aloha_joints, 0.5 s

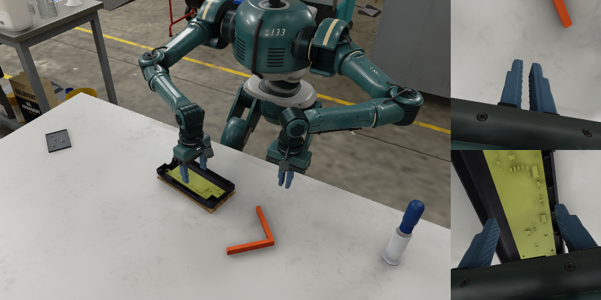R joints 80 10 -86 72 -100 89 -19, 515 -9 73, -1 1 -100, 99 -17 -1, 67. L joints 82 56 -85 106 -95 90 -130, 449 259 108, 0 0 -100, 0 -100 0, 10. Torso joints 327. Base. Camera 1179 497 854, -66 -39 -64, -51 86 0
[1.435, 0.976, -1.482, 1.847, -1.654, 1.567, -2.270, 0.09, 1.398, 0.174, -1.505, 1.250, -1.739, 1.548, -0.334, 0.61, 0.327, 0.000, 0.000, 0.000]

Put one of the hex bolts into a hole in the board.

[1.435, 0.975, -1.482, 1.847, -1.654, 1.568, -2.270, 0.09, 1.397, 0.175, -1.505, 1.251, -1.739, 1.548, -0.334, 0.61, 0.327, 0.000, -0.015, 0.000]
